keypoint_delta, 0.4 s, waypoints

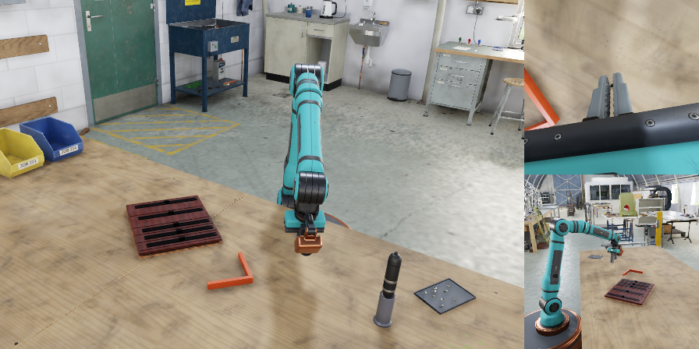R 151 778 1169, -2 97 24, 100 1 8, 7. Base. Camera 858, 2 43 90, 100 -5 0

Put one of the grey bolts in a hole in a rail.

R651508487515503491521503468
